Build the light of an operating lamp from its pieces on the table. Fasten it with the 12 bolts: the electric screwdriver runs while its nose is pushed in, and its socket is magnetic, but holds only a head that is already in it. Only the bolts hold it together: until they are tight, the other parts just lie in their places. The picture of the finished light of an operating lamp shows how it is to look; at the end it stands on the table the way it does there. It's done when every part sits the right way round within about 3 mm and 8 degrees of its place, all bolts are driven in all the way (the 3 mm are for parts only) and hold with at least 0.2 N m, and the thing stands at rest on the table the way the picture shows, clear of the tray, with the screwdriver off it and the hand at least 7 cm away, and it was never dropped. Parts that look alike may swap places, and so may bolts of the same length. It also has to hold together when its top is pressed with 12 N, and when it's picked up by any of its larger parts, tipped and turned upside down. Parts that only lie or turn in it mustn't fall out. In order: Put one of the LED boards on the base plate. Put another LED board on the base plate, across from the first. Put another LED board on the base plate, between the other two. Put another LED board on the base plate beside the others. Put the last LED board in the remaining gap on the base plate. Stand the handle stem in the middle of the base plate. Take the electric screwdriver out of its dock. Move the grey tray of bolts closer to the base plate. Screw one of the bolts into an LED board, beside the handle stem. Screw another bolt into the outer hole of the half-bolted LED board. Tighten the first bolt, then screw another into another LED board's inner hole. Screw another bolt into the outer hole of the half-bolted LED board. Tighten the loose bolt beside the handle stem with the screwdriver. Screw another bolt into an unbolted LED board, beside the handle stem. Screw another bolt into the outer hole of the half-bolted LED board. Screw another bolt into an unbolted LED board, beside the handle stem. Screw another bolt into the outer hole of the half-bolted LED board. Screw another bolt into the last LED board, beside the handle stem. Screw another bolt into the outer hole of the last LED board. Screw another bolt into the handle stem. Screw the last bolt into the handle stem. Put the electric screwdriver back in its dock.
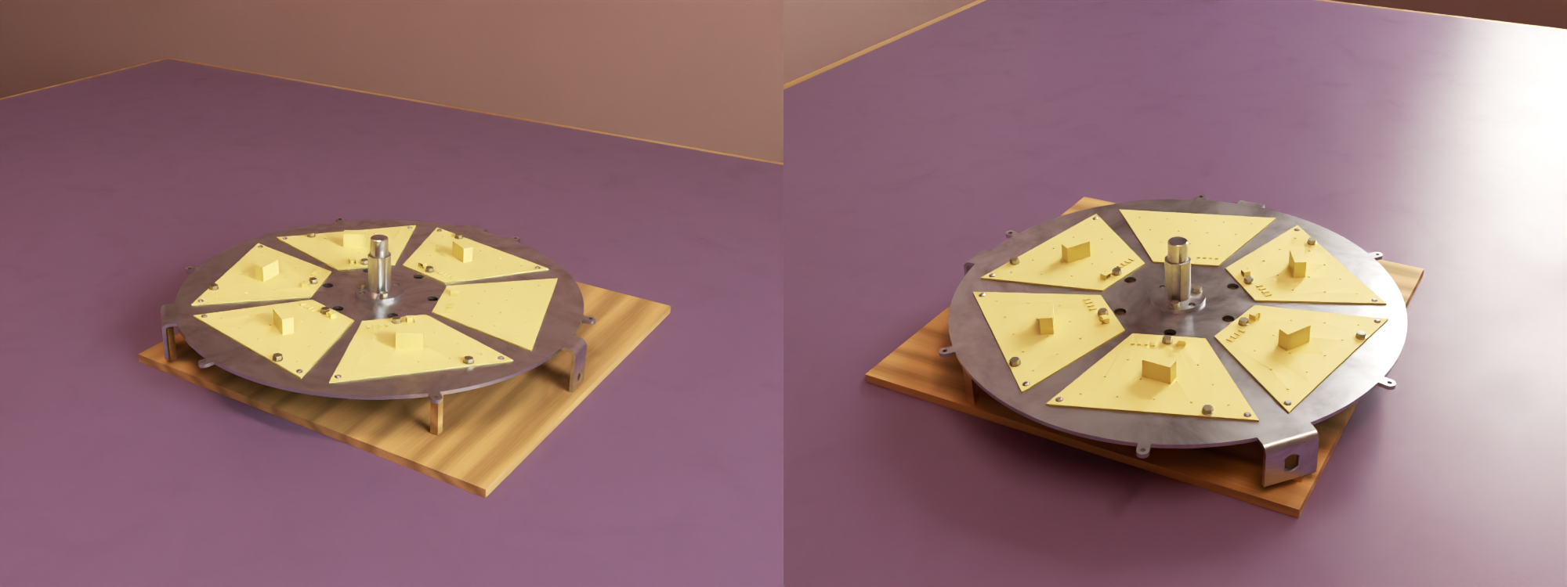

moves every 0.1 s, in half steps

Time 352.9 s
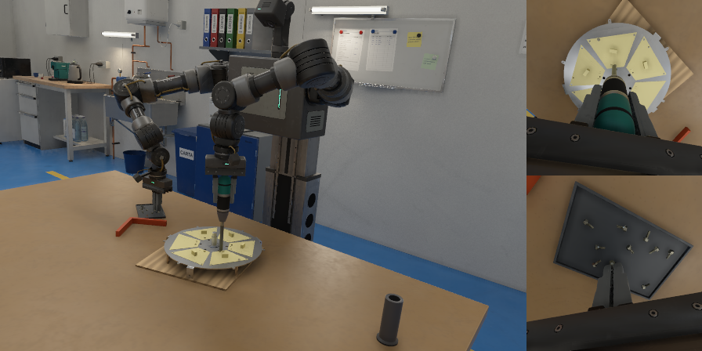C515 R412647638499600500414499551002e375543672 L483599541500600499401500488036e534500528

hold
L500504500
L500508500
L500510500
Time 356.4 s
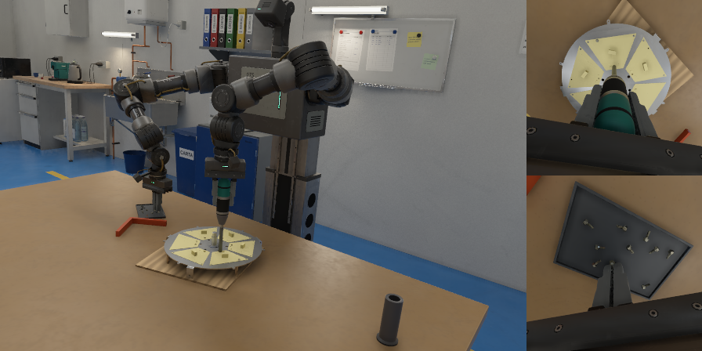C515 R412647638499600500414499551002e375543672 L482601540500600498401499488036e534501528

hold
hold
hold
hold
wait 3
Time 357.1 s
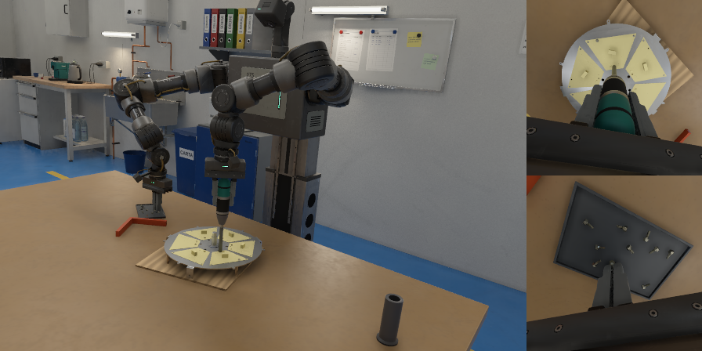C515 R412647638499600500414499551002e375543672 L482601540500600498401499488036e534501528

hold
hold
hold
hold
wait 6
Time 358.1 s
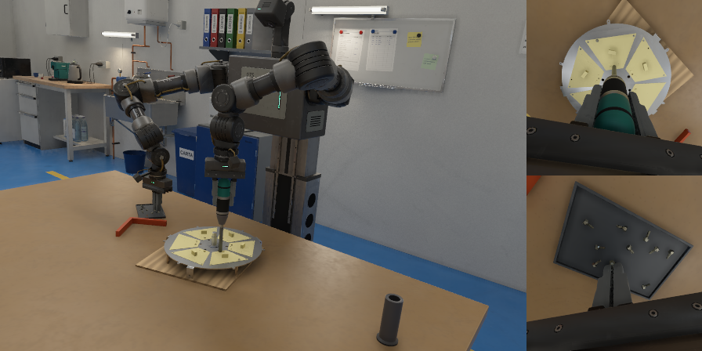C515 R412647638499600500414499551002e375543672 L482601540500600498401499488036e534501528

hold
hold
hold
hold
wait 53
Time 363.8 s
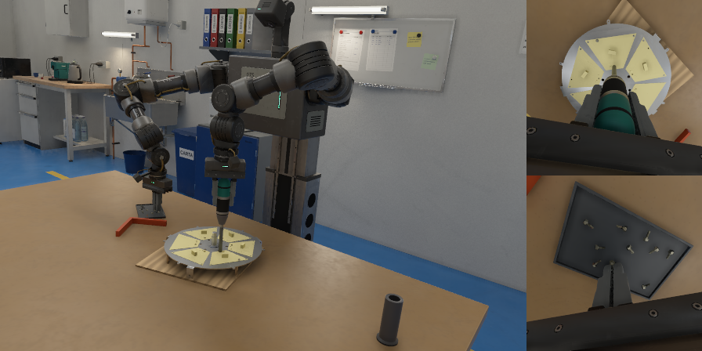C515 R412647638499600500414499551002e375543672 L482601540500600498401499488036e534501528

hold
hold
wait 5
R500490500 L503500503
R500470500 L503488503
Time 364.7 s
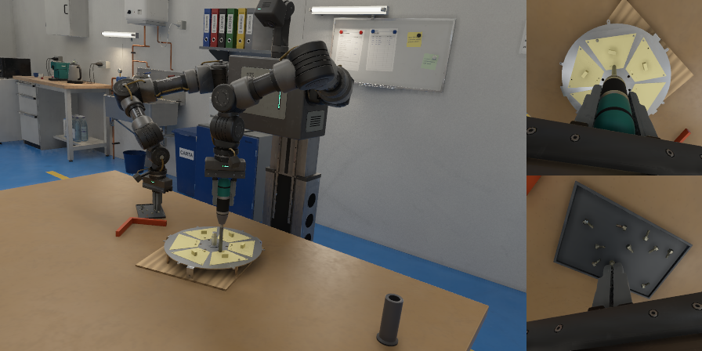C515 R412646638499600500414499551002e375543672 L482601540500600498401499488036e534501528

R495446489496490501500 L501470501
R488432470489474505500e490448501 L501450501
R484440441476456509500 L491426508503504500500
R484460416463444510500 L478414521500510500500
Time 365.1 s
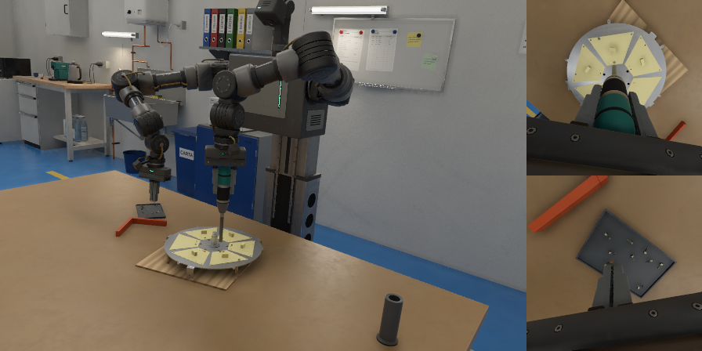C515 R410635632497600492407500537002e373535673 L482593541500600499401500488036e536495529

R492478398453440508500 L461420537500518500500
R502482385443442507500 L440434550500526500500e451450538
R519482383436448502500 L427448563500532500500
R535478388432452498500e504552562 L423458567500534500500
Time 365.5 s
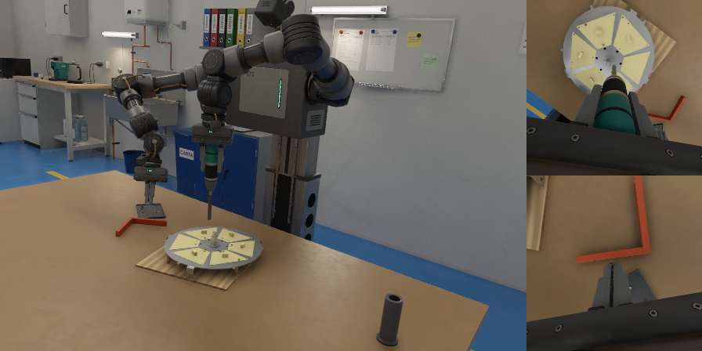C515 R412631608504589454400502494002e372539682 L470579551500600500400500507036e527486535

R550476396428454491500 L421466571499536501500
R558474407428456485500 L423474570500536503500
R566472419426458479500 L418482571501538501500
R570470437426462474500 L420492570500536500500
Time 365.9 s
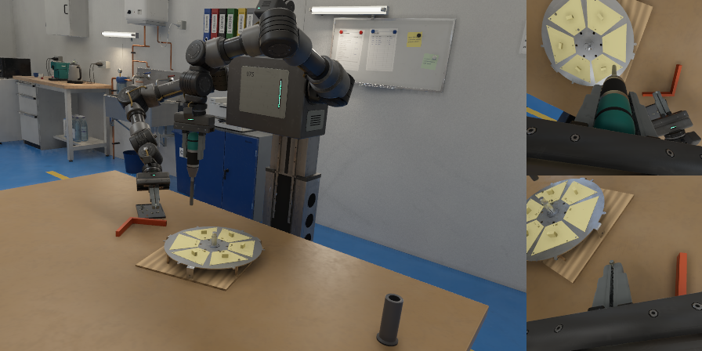C515 R424626590531558424407502464002e375551690 L455574565500600500405500532036e513483546

R571474447432466474500 L421502568500536500500e424500568
R572482449441470475500 L426510567501534501500
R561490451460478483500 L439514555501528501500
R544500459480490491500 L458514540499520501500
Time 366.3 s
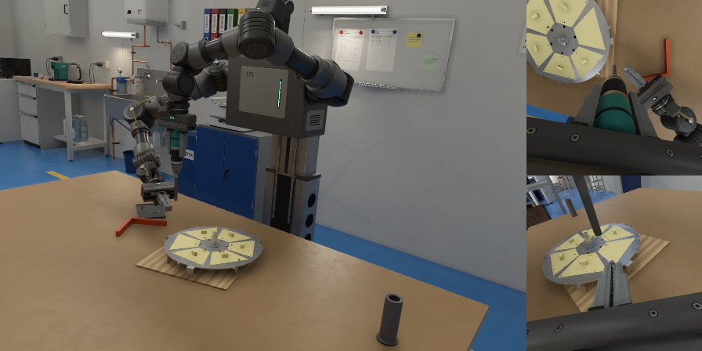C515 R436623581551524418415500447002e382565686 L441577577500600500414500551036e499484559

R524502470 L475508523499514501500
L490502510
L498498504
R501500501
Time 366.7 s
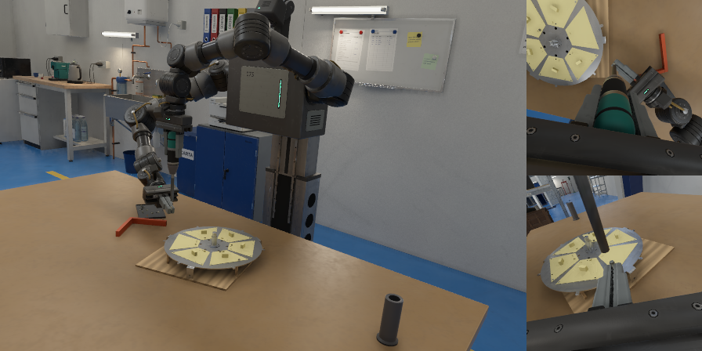C515 R438623578551523417415500447002e384568683 L439578579499600500416499555036e495485562

hold
hold
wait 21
R501492501e494490497 L500496500500490500500
R503482506 L500496500500478500500
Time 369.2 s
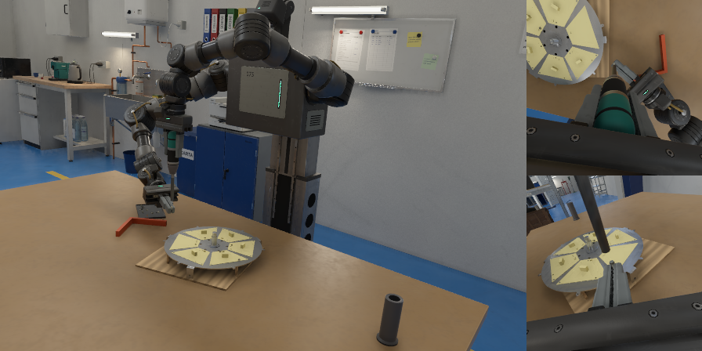C515 R438623578551523417415500447002e384568682 L439577579499600500414500551036e495485562

R501478504 L500498500500464500500
R501480504 L500498500500456500500
R500484500 L500498500500454500500
R500488500 L501498501500458500500
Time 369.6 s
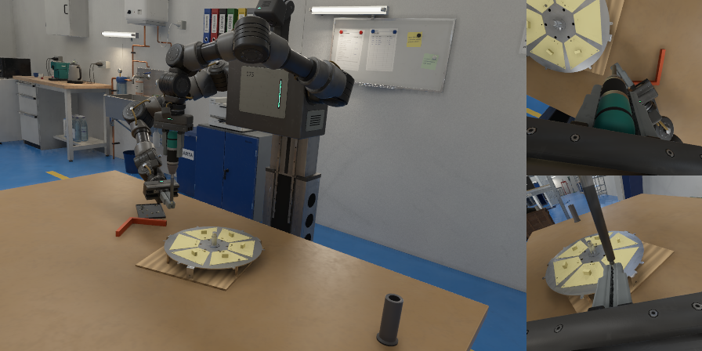C515 R438619579551524417415500447002e382565683 L438578579499600499403500525036e495487561

R501492499 L501498501500486500500
R501494501 L501496501500522500500
R501496501 L501496501500550500500e503482509
R500496500 L501496501500562500500
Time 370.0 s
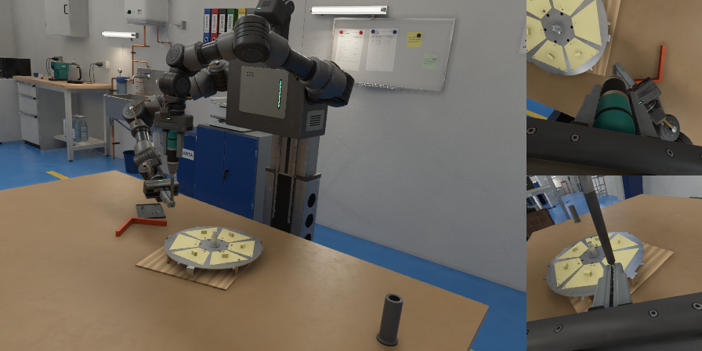C515 R438618579551524417415500447002e382564683 L439577579499600500408500540036e495487561

R501498499 L501498501500566500500
R501498499 L500498500501566501500
R503498500 L500498500503566500500
R501498501 L501498501503564500500
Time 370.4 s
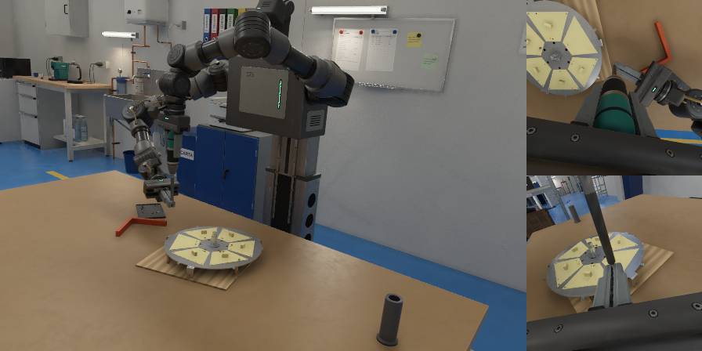C515 R438618579551524417415500447001e381565683 L439577579499600500431500572036e495484563

L501498501500560500500
R499498501 L501498501500556500500
R500498500 L500496500500522500500e500490506
L500498500500480500500
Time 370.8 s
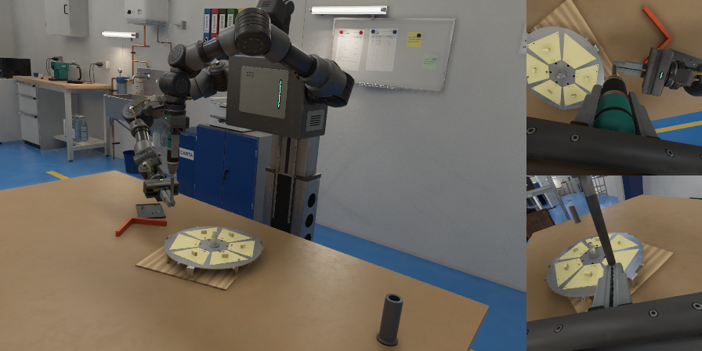C515 R438618579551523417415500447002e381564683 L438577579499600500456499590036e495482564

R501498499 L503498500500446500500
L501498501500434500500
L501498501500428500500
L500498500501428499500
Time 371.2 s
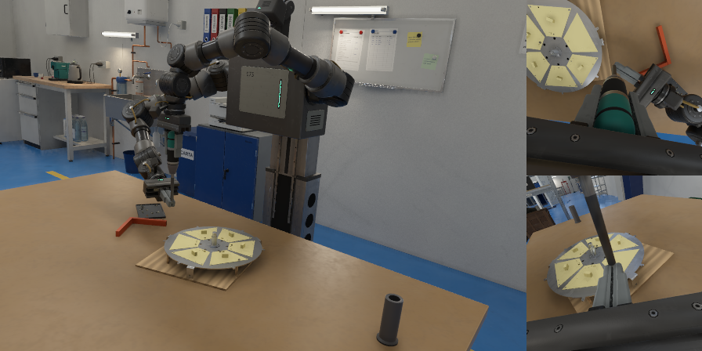C515 R438618579551524418415500447001e381564683 L439577579499600499426500567036e495484563

L500498500503428500500e500514492
R500498500 L500498500501428501500
L501498501500428500500
L501498501500428500500
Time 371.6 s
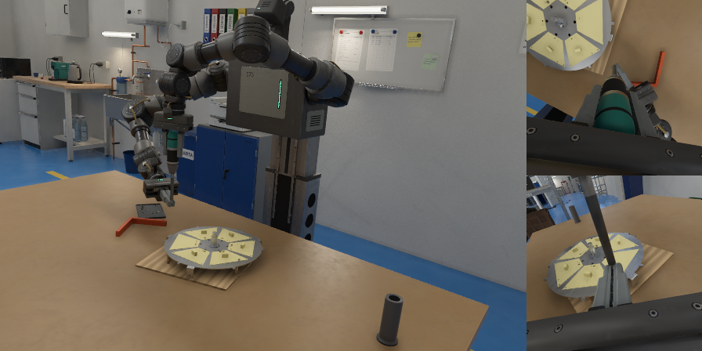C515 R438618579551524418415500447001e381564683 L438577579500600499402500518036e495487561

L501498501500428500500
L501498501500428500500e500508494
L500498500500428500500e500498500
L501498501500430500500
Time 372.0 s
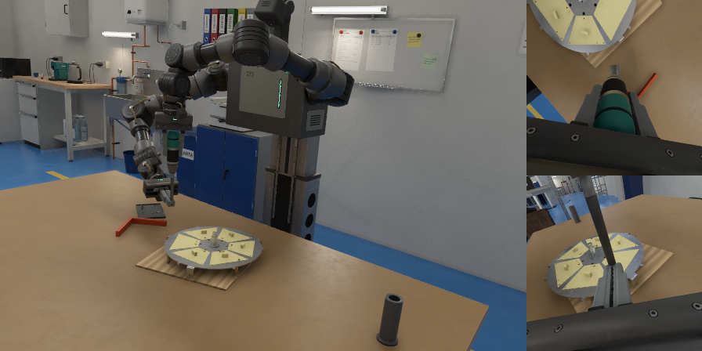C515 R438618579551524418415500447001e381564683 L438577579500600499405500470036e495489560

L501498501500450500500
L501498501500476500500
L500498500
hold
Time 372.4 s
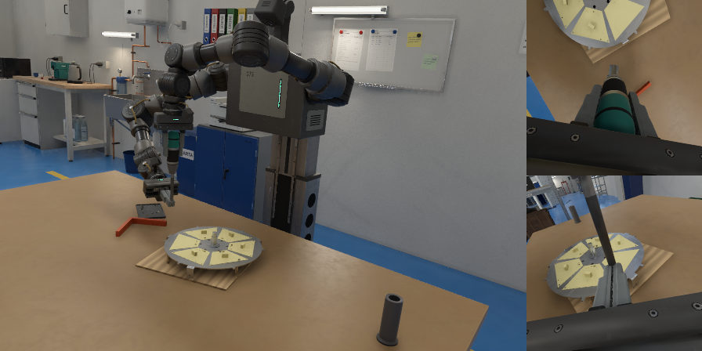C515 R438618579551524417415500447000e381564683 L438577579500600499411500455036e495490560

hold
hold
hold
hold
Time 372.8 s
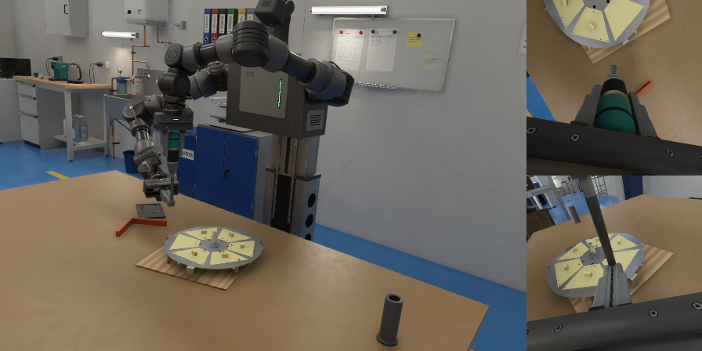C515 R438618579551524417415500447001e381564683 L438577579500600499411500455036e495490560

hold
hold
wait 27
R500500500500500500515
R500500500500500500507
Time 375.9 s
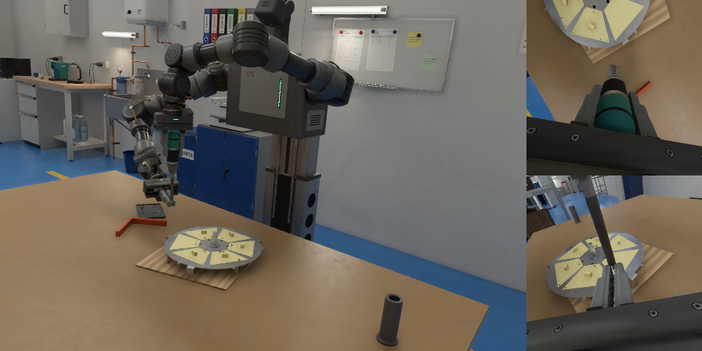C515 R438618579551524417415500447011e381564683 L438577579500600499411500455036e495490560

hold
hold
R500498503
R492496515 L506492497
